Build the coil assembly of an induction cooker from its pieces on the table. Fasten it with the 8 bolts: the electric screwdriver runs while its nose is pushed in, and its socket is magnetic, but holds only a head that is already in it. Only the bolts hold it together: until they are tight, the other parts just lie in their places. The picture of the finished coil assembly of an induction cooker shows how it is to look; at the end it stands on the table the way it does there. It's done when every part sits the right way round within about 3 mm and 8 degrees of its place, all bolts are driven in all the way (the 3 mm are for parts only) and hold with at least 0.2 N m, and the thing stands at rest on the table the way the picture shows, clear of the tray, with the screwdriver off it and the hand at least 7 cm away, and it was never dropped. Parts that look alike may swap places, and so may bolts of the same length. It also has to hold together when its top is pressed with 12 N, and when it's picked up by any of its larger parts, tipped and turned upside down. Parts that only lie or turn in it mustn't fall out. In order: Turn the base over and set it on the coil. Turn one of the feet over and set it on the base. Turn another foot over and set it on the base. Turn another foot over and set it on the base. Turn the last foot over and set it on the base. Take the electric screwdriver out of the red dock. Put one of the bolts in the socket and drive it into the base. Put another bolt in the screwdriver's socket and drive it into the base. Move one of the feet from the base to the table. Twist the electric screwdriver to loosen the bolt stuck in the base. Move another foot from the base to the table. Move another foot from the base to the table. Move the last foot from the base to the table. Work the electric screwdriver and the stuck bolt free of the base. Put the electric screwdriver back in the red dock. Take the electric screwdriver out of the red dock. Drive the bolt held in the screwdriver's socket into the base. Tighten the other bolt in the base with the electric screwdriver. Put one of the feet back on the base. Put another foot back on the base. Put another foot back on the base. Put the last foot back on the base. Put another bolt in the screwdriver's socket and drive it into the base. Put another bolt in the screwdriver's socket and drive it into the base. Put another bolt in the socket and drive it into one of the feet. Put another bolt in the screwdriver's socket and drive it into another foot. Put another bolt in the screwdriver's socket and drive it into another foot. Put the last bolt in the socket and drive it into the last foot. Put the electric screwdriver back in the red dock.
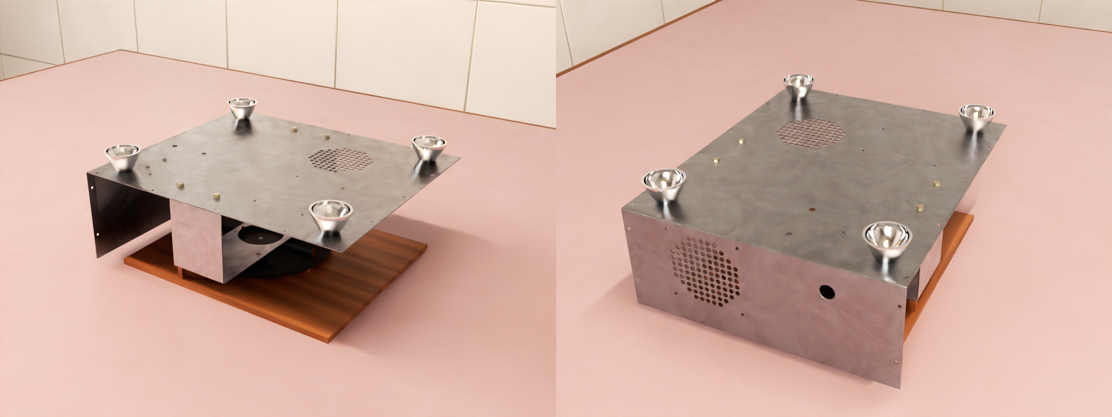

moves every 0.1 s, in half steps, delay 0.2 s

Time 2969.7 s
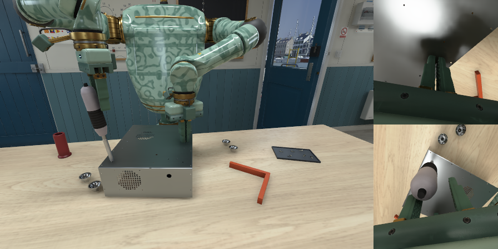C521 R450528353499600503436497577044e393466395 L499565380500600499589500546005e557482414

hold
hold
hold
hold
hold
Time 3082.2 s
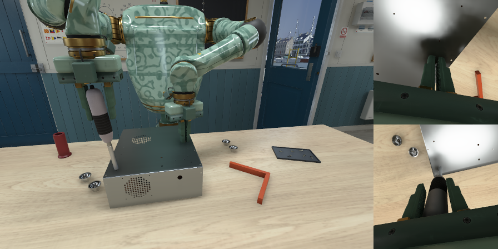C521 R454532343499600509599500516036e408468392 L499565380500600499589500546005e557482414

hold
hold
hold
R502502499500496500500
R502502499500488500500
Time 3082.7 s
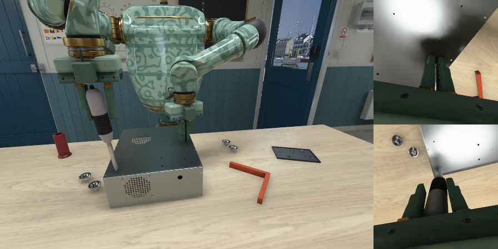C521 R454532343499600509599500516036e408468392 L499565380500600499589500547005e557482414

R502502499500480500500
R503502498500478500500
R503502498500478500500
R504502500501478502500
R504502500501478502500
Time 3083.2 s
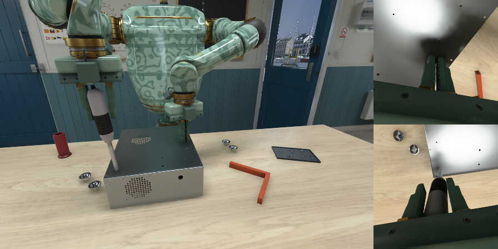C521 R454532343498600508595500530036e408468392 L499565380500600499589500547005e557482414

R504502500500478500500
R503500498500482500500
R502500499500490500500
hold
hold
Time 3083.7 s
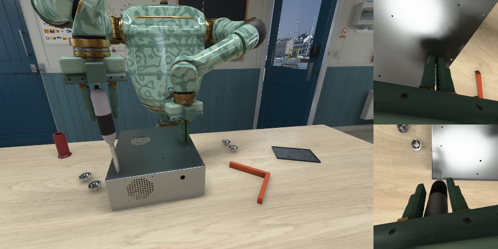C521 R455532343496600508588500547036e409467392 L499565380500600499589500546005e557482414

hold
hold
hold
hold
hold
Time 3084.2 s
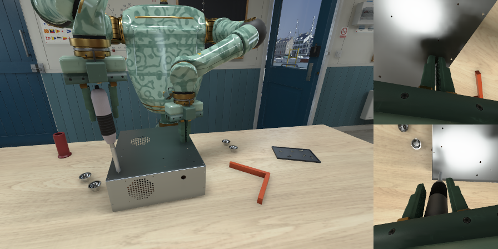C521 R455532343496600508588500548036e409467392 L499565380500600499589501546005e557482414

hold
hold
hold
hold
hold
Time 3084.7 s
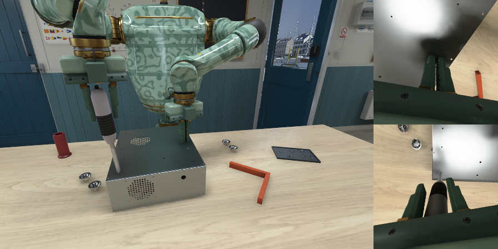C521 R455532343496600508588500548036e409467392 L499565380500600499589500546005e557482414

R501502497500496500500
R502500499500486500500
R504500500501478502500
R504500500501476502500
R504500500501476502500
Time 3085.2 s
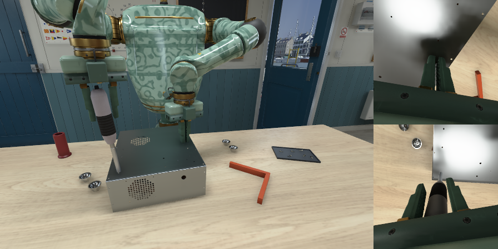C521 R455532343495600507583500556036e410466392 L499565380500600499589500546005e557482414

R503500501500478500500
R503500501500478500500
R504500502500478500500
R503500501500482500500
hold
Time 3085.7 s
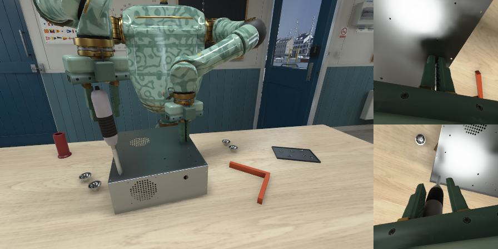C521 R456532344493600506570500571036e410466392 L499565380500600499589501546005e557482414

R501500497
hold
hold
hold
hold
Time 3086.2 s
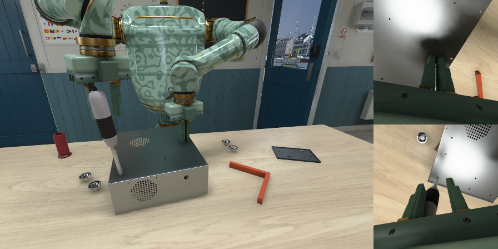C521 R456532344493600506566500575036e410465392 L499565380500600499589501546005e557482414

hold
hold
hold
hold
R502502499500496500500
